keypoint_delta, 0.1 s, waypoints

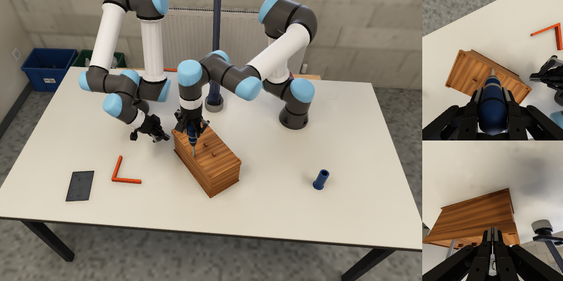R -194 1017 838, 57 81 13, -24 1 97, 2. L -66 885 754, -1 100 -1, -89 0 45, 34. Camera 1197, 0 78 63, 100 0 0

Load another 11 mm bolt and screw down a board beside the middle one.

R525501505517483516518483507 L501504500509500496491500504
